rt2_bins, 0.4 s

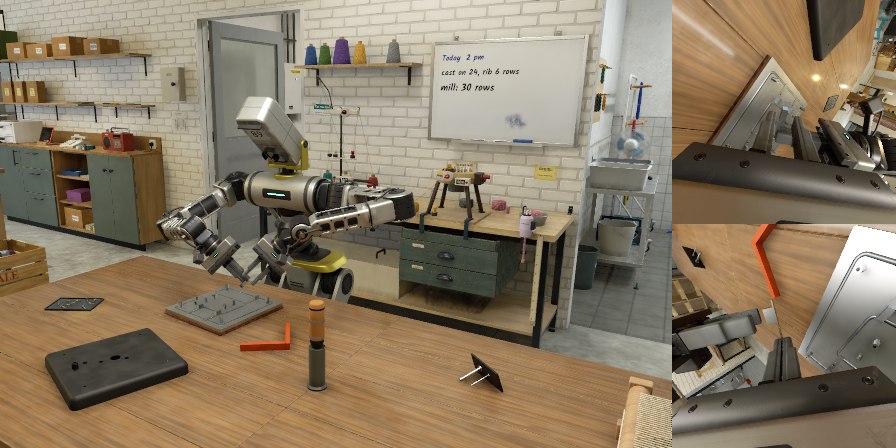R 404 94 135, -29 65 -71, 30 -64 -71, 1. L 430 139 154, 29 -64 -71, 30 -64 70, 24. Base. Camera 1572 1087 666, -84 -49 -24, -50 86 0

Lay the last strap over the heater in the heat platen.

0 128 128 128 128 128 128 255 133 118 117 128 127 126 193 128 128 128
